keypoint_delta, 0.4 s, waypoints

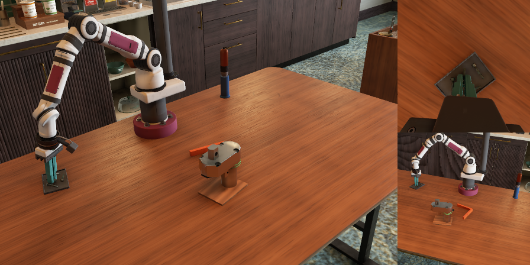R -515 720 1035, -19 98 8, 36 -1 93, 4. Camera 737, -3 49 87, 100 5 0

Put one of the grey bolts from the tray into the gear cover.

R508474500502499500498500492
